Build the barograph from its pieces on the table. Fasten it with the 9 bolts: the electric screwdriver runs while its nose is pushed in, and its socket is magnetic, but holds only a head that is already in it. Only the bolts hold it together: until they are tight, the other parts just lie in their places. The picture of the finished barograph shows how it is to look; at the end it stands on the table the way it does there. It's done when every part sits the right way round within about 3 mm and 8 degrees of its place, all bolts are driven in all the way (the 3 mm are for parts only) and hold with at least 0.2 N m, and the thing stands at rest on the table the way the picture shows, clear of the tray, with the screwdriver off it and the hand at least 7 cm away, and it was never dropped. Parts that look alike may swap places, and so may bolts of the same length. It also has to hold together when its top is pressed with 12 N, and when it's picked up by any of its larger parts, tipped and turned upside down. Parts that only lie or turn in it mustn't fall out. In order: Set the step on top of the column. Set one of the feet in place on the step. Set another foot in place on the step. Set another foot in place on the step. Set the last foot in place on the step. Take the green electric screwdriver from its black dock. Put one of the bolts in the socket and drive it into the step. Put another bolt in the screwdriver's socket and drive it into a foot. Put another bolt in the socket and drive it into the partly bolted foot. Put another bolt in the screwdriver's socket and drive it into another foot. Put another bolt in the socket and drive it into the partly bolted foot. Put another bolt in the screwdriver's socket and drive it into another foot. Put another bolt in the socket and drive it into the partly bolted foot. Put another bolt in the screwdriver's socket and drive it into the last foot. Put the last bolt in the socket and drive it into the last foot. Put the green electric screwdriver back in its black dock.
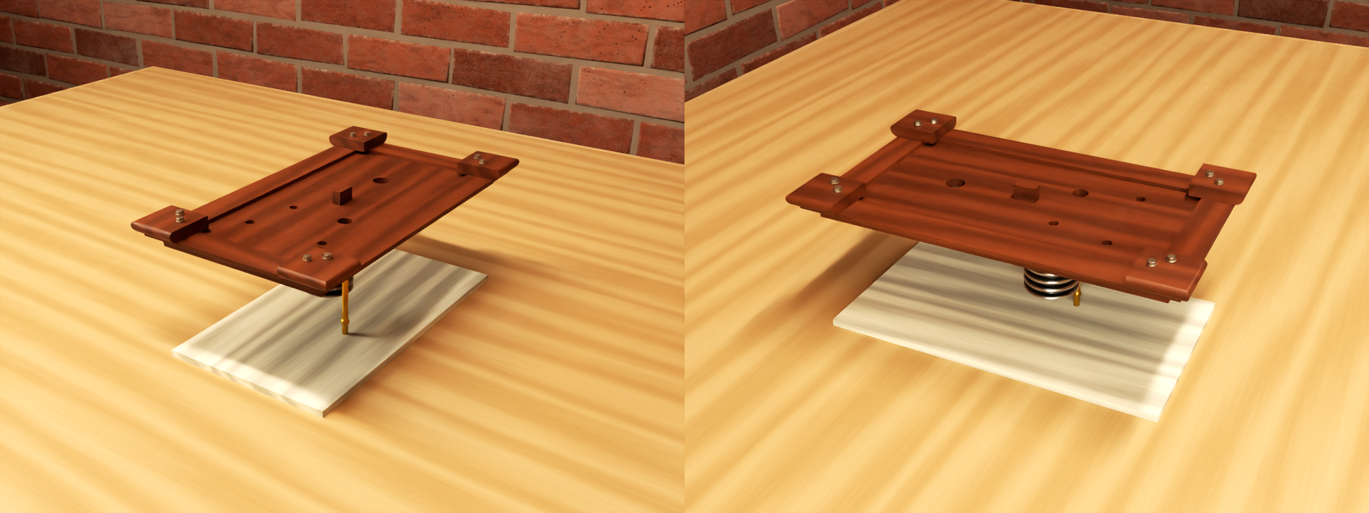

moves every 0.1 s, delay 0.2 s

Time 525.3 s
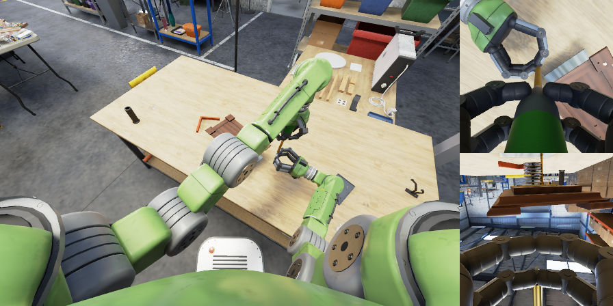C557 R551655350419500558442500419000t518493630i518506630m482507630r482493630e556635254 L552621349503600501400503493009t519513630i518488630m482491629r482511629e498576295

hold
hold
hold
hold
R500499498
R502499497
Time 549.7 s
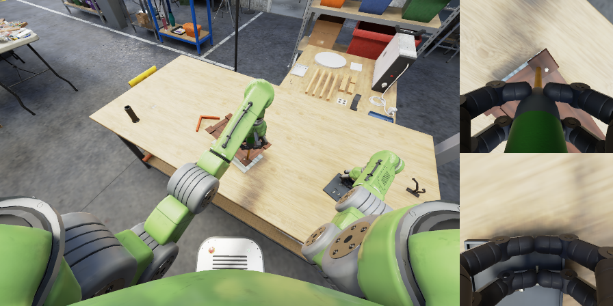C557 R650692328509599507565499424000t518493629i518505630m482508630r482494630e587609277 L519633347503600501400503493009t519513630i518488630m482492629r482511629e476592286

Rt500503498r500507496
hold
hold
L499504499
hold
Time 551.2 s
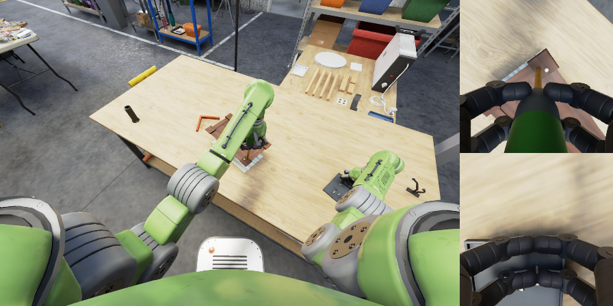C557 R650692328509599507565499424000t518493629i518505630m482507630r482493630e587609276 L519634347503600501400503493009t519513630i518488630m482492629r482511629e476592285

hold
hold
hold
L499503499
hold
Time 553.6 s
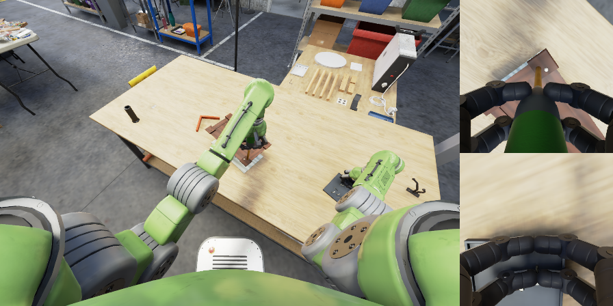C557 R650691327509599507565499424000t518493629i518505630m482507630r482494630e586609276 L519630347503600501401503489009t519513630i518488630m482492629r482511629e476589285

R499488499 L499485497m499519487
R499490499 L499492498500499500500m499519487
R499495499 Lm499519487
Lm499519487
Lm499519487
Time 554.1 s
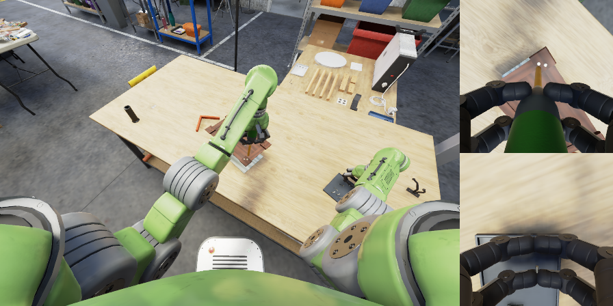C557 R650686328509599507565499424000t518493629i518505630m482507630r482494630e586608275 L519623347503600501401503487009t519513630i518488630m482492629r482511629e476584285

Lm499519487r499477482
Ri500496497m500495497r500505497 Lm499519487r499477482
Rt500502499i500497498m500496498r500504498 Li499525478m499519487r499477482
R499498499 Li499525478m499519487r499477482
Li499525478m499519487r499477482
Li499525478m499519487r499477482
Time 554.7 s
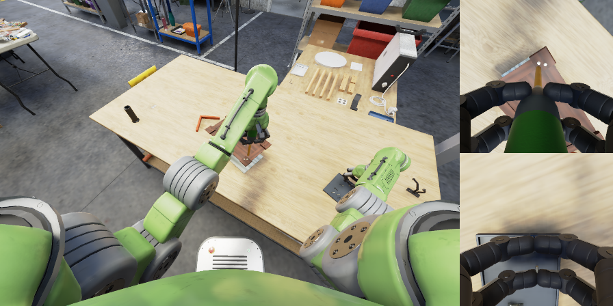C557 R650686328509599507565499424000t518493630i518505630m482506630r482494630e586608275 L519623347503600501401503487009t519513630i518488630m482492629r482511629e476584285

Li499525478m499519487r499477482
Li499525478m499519487r499477482
Li499525478m499519487r499477482
Li499525478m499519487r499477482
Li499525478m499519487r499477482
Li499525478m499519487r499477482
Ri500496498r500504498 Li499525478m499519487r499477482
Li499525478m499519487r499477482
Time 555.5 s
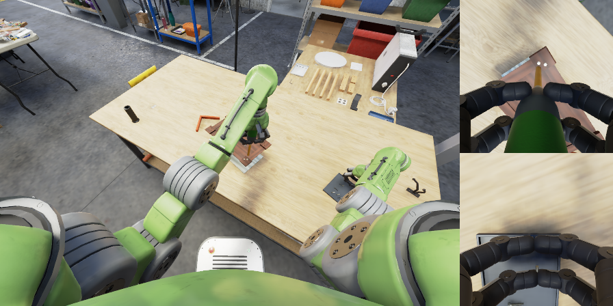C557 R650686328509599507565499424000t518493630i518505630m482506630r482495629e586608275 L519623347503600501401503487009t519513630i518488630m482492629r482511629e476584285

Li499525478m499519487r499477482
Li499525478m499519487r499477482
Li499525478m499519487r499477482
Li499525478m499519487r499477482
Li499525478m499519487r499477482
Li499525478m499519487r499477482
Li499525478m499519487r499477482
Li499525478m499519487r499477482
Li499525478m499519487r499477482
Lt500486489i499525478m499519487r499477482
Li499525478m499519487r499477482
Li499525478m499518487r499477482
Li499525478m499518487r499476482
Lt499488491i499525478m499518487r499476482
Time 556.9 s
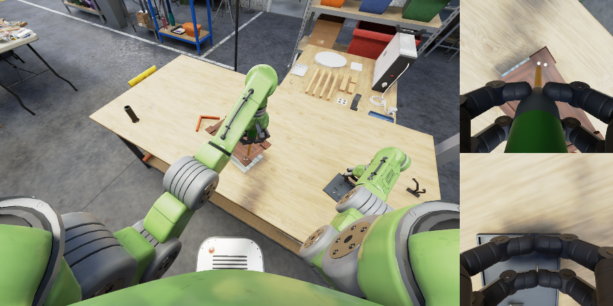C557 R650686328509599507565499424000t518493630i518505630m482506630r482496629e586608275 L519623347503600501401503487008t520512629i518488631m482492629r482511629e476584285

Li499525478m499518487r499476482
Li499525478m499518487r499476482
Li499525478m499518487r499476482
Li499525478m499518487r499476482
Li499525478m499518487r499476482
Li499525478m499518487r499476482
Li499525478m499518487r499476482
Li499525478m499518487r499476482
Li499525478m499518487r499476482
Lm499518487r499476482
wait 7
L499498499
R498498499501498500500 L501497499500501500500
R495497499501494501500 L506496499500503500500
R491496500501488502500 L514494500500507499500
R487495502503481503500 L524490502500511499500
R481493503505473504500 L535486503500515500500r500476481
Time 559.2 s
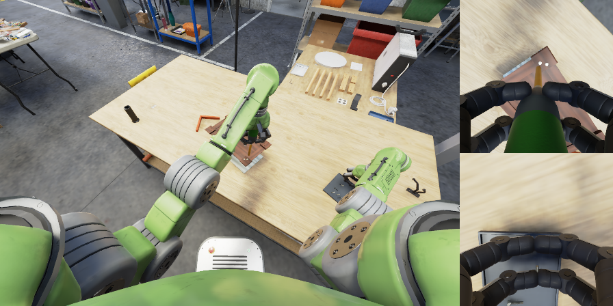C557 R648685328507599509572501431000t518493630i518505630m482506630r482496629e585608274 L523622347503600501400503493008t520512629i518488631m482492629r482511629e479583287

R477492503506467505500 L542484503501518500500
R475491504508464504500 L546483502501519499500
R474491504510462504500t500503499 L544483502501518498500e531486515
R473491503511462503500 L535485502501515499500
R473490504512463502500 L525490501501511499500
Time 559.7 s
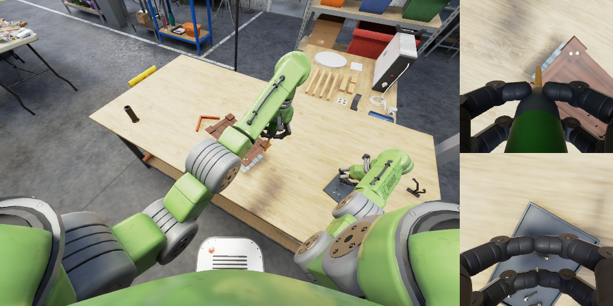C557 R635681331491597521598512486000t518493630i518505630m482506630r482496629e581609270 L545614349503600499403503525008t520512629i518488631m482492629r482511629e494573295

R473489504514463501500i500495498m500495498 L515499500501507498500
R473490503515463500500 L506506499
R474491504517464499500m500495497 L500507499
R473491504518465499500r500504498 L499505499
R474491504519466498500 Lt499488492
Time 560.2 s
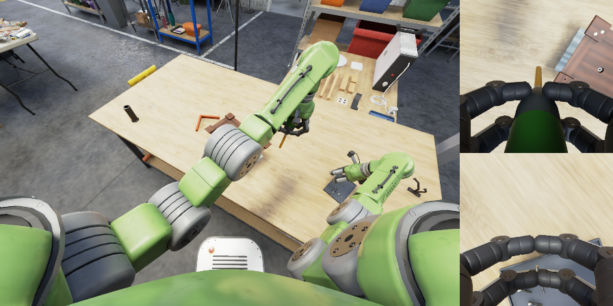C557 R621676334472590533583505555000t518493630i518505630m482506630r482496630e577611266 L553615350504600499407504535008t520512629i518488631m482492629r482511629e499572297

R474492504521467496500
R474492504522467496500
R473491504523468495500 L498498498t499488491
R473491504525470494500
R473492504526471494500
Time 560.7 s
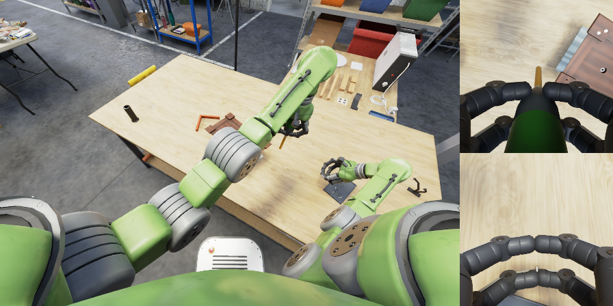C557 R607671337455578543534470589000t518493630i518505630m482506630r482496630e573615263 L553615350504600499407504535008t519512629i518488631m482492629r482511629e499573297

R473492505526472493500
R473491505527473492500 Li500525477
R473491504529474492500
R474491504530476491500
R474492504531478491500
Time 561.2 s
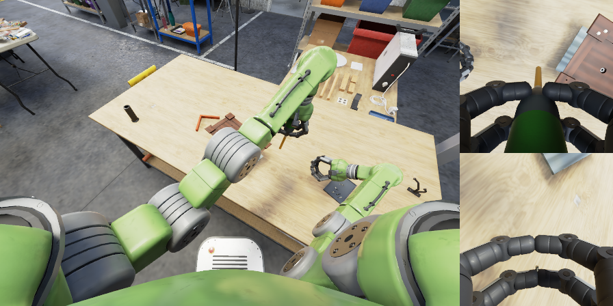C557 R593666341441563551487431571000t518493630i518505630m482506630r482496630e569620261 L553615350504600499407504535008t519512629i518488631m482492629r482511629e499573297

R473492504532479490500
R473492504532480490500
R473492504533482489500
R474492505534484489500
R473491505535485489500
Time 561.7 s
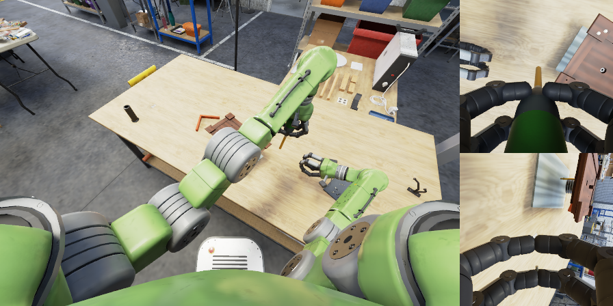C557 R578662344430544556453412509000t518493630i518505630m482506630r482496630e563626258 L553615350504600499407504535008t519512629i518488631m482492629r482511629e499573297

R474491504535487488500
R474492504536489488500
R473492505536490488500
R473492505536492488500
R475492504535494489500
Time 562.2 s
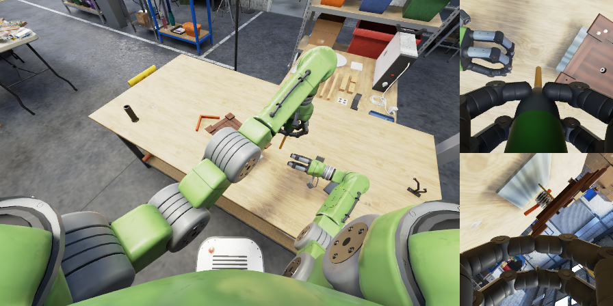C557 R564657347422522559441442444000t518493630i518505630m482506630r482496630e558632255 L553615350504600499407504535008t519512629i518488631m482492629r482511629e500573297

R478493503532495490500
R482494502525497492500
R487495501518499495500
R492497500510500497500
R496498499505500499500
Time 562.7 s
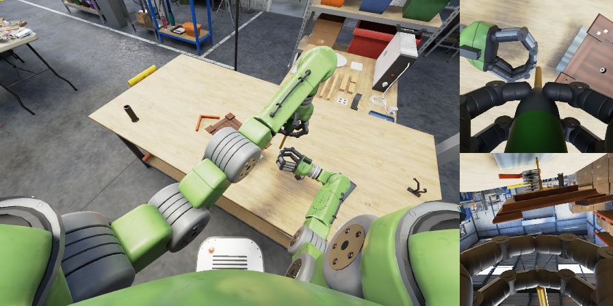C557 R552653349419503558442493419000t518493630i518505630m482506630r482496630e555635254 L553615350504600499407504535008t519512629i518488631m482492629r482511629e500573297

hold
hold
hold
hold
hold
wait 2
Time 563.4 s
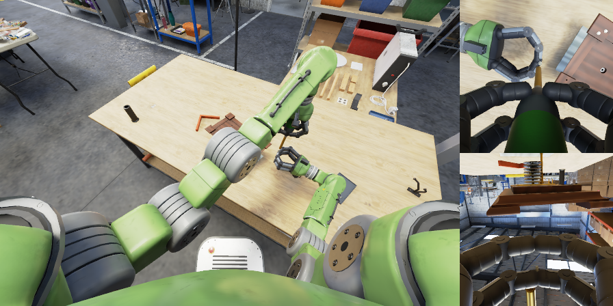C557 R551652349419500558442500419000t518493630i518505630m482506630r482496630e555636254 L553615350504600499407504535008t519512629i518488631m482492629r482511629e500573297

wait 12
L498499497500501500500
L497501496
L495502495
L495501496500501500500
L497501497
hold
L498500499
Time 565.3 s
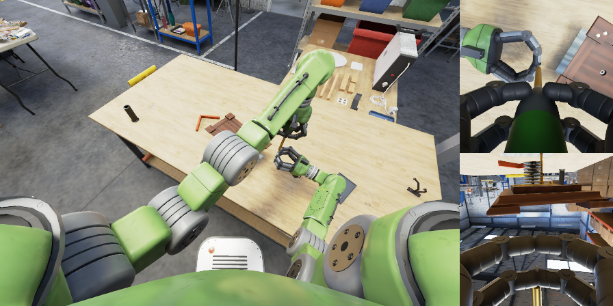C557 R551652350419500558442500419000t518493630i518505630m482506630r482496630e555636254 L552617349504600499407504537008t519512629i518488631m482492629r482511629e499575296

hold
L497498498
hold
L499499497
hold
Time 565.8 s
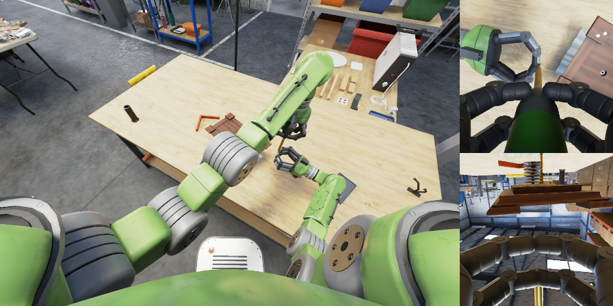C557 R551652349419500558442500419000t518493630i518505630m482506630r482496630e555636254 L552617349504600499407504537008t519512629i518488631m482492629r482511629e498575295

L500499498
L500498499
L500498500
hold
L498499500
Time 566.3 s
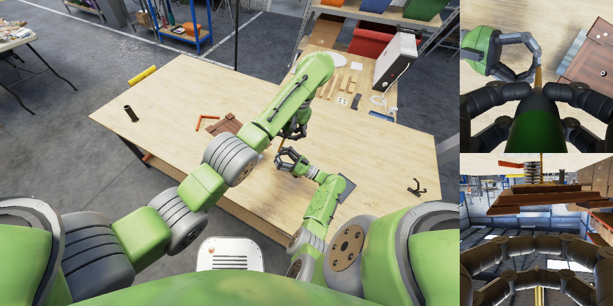C557 R551652350419500558442500419000t518493630i518505630m482506630r482496630e555636254 L552618349504600499407504537008t519512629i518488631m482492629r482511629e499575296

hold
L498498499
R499499499 L497498498
hold
L498498498
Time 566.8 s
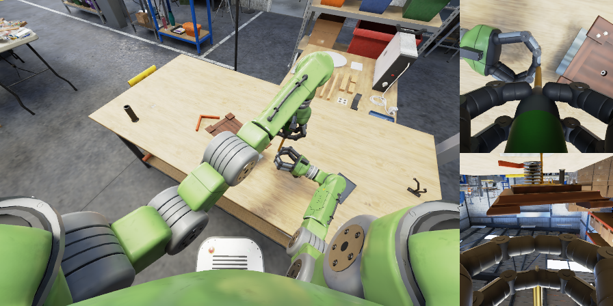C557 R551652350419500558442500419000t518493630i518505630m482506630r482496630e555636254 L552618349504600499407504537008t519512629i518488631m482492629r482511629e498575296

L499498497
hold
L500499498
L499499499
L499499499
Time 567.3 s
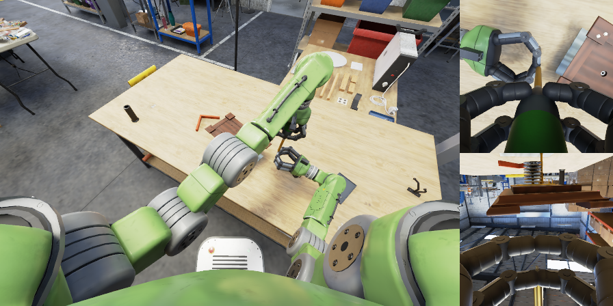C557 R551652350419500558442500419000t518493630i518505630m482506630r482496630e555636254 L552618349504600499407504537008t519513629i518488630m482492629r482511629e498576295

L498500499
hold
hold
hold
hold
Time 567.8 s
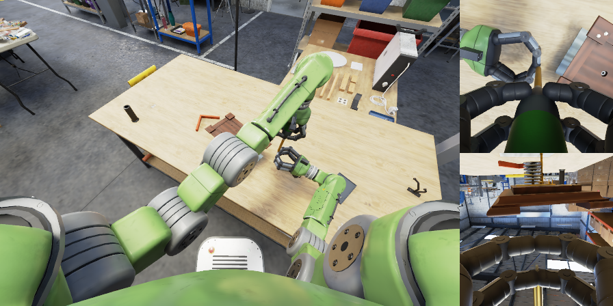C557 R551652350419500558442500419000t518493630i518505630m482506630r482496630e555636254 L552618349504600499407504537008t519513629i518488630m482492629r482511629e498576295

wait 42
Rt500502499i500497498m500497498r500502499
Rt500497500i500503499m500503499r500496500
Rt500494500i500508500m500507500r500491501
Rt500493500i500509500m500508500r500490501 L499498499
Ri500507501m500508501
Rm500504501
hold
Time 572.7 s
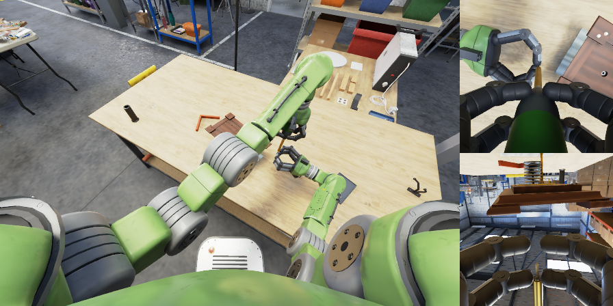C557 R551652350419500558442500419011t518486630i518513630m482514630r482487630e555636254 L552619349504600499407504537009t519513630i518488630m482492629r482511629e498576296

Rm500499500
R500499498m500499500
R503499496
R508499492 L499495498
R514499488499500500500 L498491498
R516500488496500501500 L496489500
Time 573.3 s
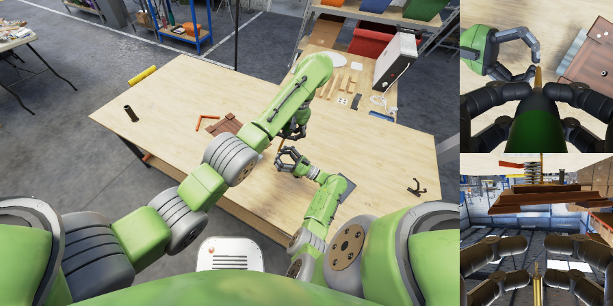C557 R553652348419500558442500419013t518485630i518515631m482514631r482485630e555636253 L552618349504600499407504537009t519513630i518488630m482492629r482511629e499575295

R515501490492500502500 L492490502
R516502493484501503500 L483493508
R517504495476502505500 L474498514
R519506495469503507500 L464501519
R521508495465505508500 L457502523
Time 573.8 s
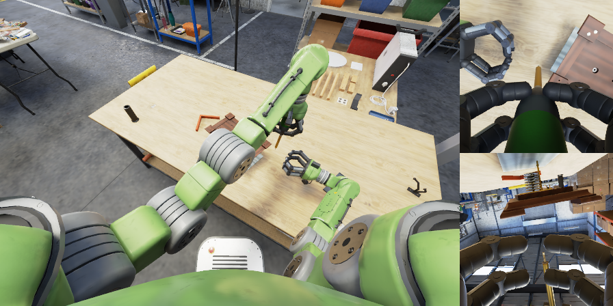C557 R564655343420512558441471425013t518485630i518515631m482514631r482485630e558634254 L544615354504600499407504537009t519513630i518488630m482492629r482511629e495574297

R523509495464508508500 L454502525
R523509495463510508500 L452502526
R524508495463512508500 L452502527e479508516
R523508495464514508500m500501500 L453502527
R524508495465517507500 L453502527500500501500
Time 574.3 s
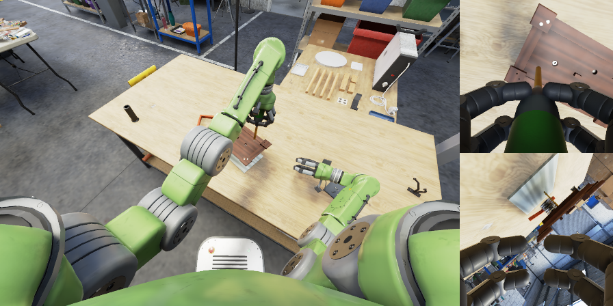C557 R576660341425537555440427467013t518485630i518515631m482514631r482485630e564629257 L521617368504600499407504537009t519513630i518488630m482492629r482511629e483578304

R524508495466518506500 L453501527m500518488e480496516
R524507495467520506500e510489507 L453501527
R524507496468522506500 L453502526
R523509496469523505500 L453502525
R524507496470524504500 L454500526
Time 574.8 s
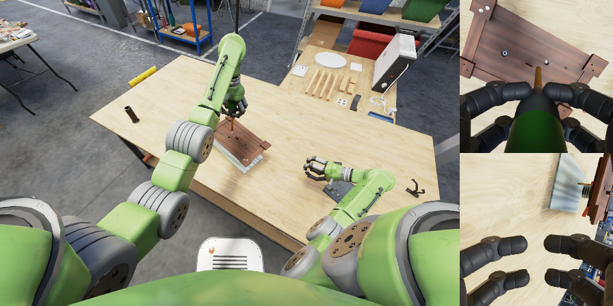C557 R592668339439563547456423546013t518485630i518515631m482515631r482485630e569624260 L493621385503600499407504537009t519513630i518488630m482492629r482511629e471579313

R523509495471526503500 L459501522
R524508495472528502500 L465501518
R523509495474530501500 L475503512
R523508495475531500500 L486506506
R523508495477531499500 L493508502
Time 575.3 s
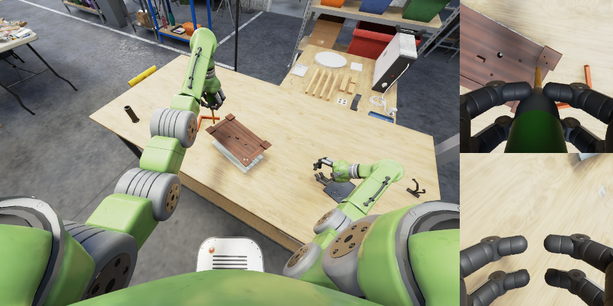C557 R605674336455581537493455589013t518485630i518515631m482515631r482485630e573619264 L476623395504600499407504537009t519513630i518488630m482492629r482511629e462577321

R523508496478532498500 L498508500
R522508496480534497500 L500506498
R522508495481535496500 L500501498
R522509495483535495500
R522509495485534494500
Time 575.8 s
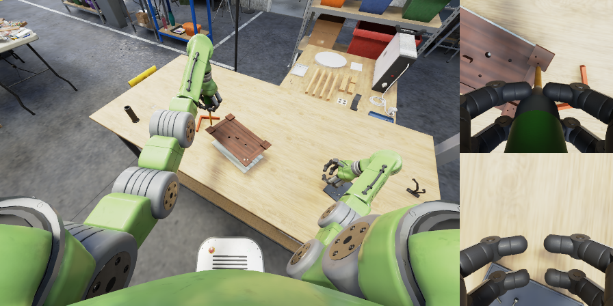C557 R619679333476595522550493586013t518485630i518515631m482515631r482485630e575616268 L474627396503600499407503537009t519513630i518488630m482492629r482511629e461579321

R520508495488531494500
R517506496491527494500t500499500i500501500r500499500
R511506497494519494500
R506507498497511496500
R502507498499505498500
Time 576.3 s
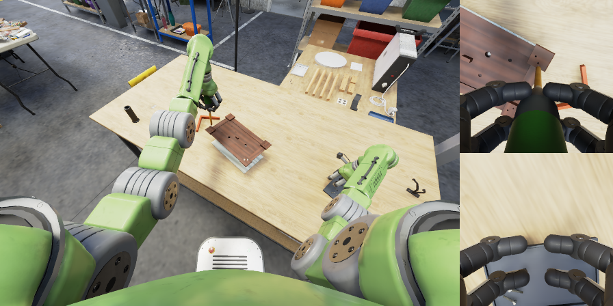C557 R630684331494599509587501549014t518484630i518515631m482515631r482485631e577614272 L474627396503600499407503537009t519513630i518488630m482492629r482511629e461579321

R500507499499502499500
R499505499
hold
hold
hold
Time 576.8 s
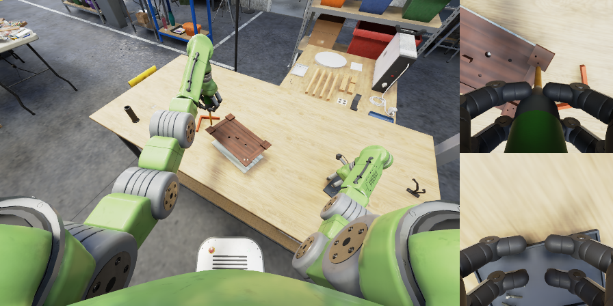C557 R631688331496600507590500544015t518484630i518515631m482515631r482485631e578615273 L474627396503600499407503537009t519513630i518488630m482492629r482511629e461579321

hold
hold
hold
hold
hold
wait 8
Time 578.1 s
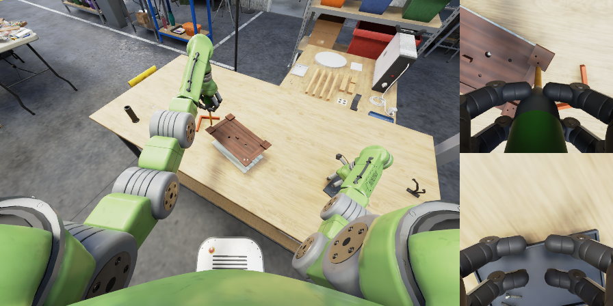C557 R631688331496600507590500544015t518484630i518515631m482515631r482485631e578615273 L474627396503600499407503537009t519513630i518488630m482492629r482511629e461579321

hold
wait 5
Lt500487490
hold
hold
Lt499488491
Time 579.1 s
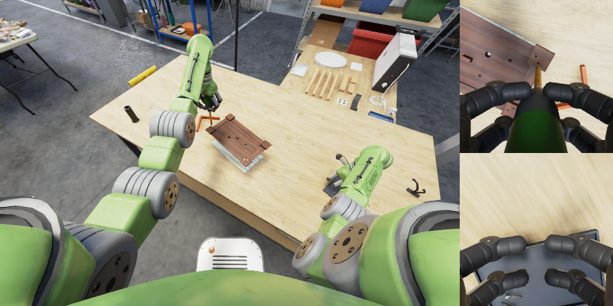C557 R631688331496600507590500544015t518484630i518515631m482515631r482485631e578615273 L474627396503600499407503537008t519512629i518488630m482492629r482511629e461579321

hold
hold
hold
hold
hold
hold
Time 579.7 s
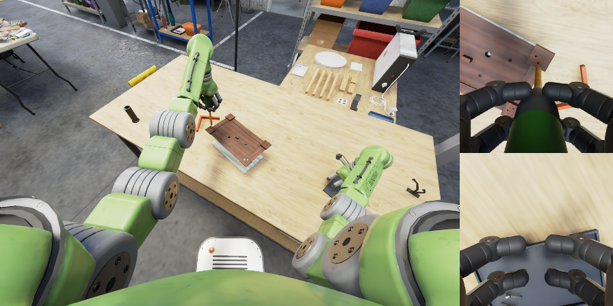C557 R631688331496600507590500544015t518484630i518515631m482515631r482485631e578615273 L474627396503600499407503537008t519512629i518488630m482492629r482511629e461579321

hold
hold
hold
hold
hold
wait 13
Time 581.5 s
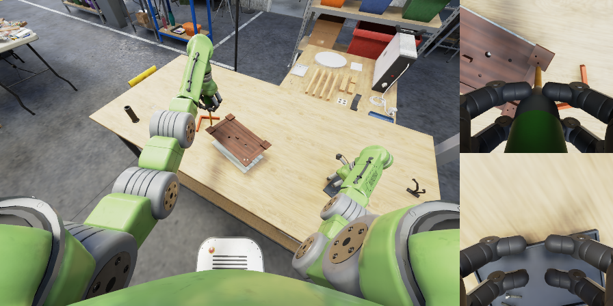C557 R631688331496600507590500544015t518484630i518515631m482515631r482485631e578615273 L474627396503600499407503537008t519512629i518488630m482492629r482511629e461579321

hold
hold
hold
hold
hold
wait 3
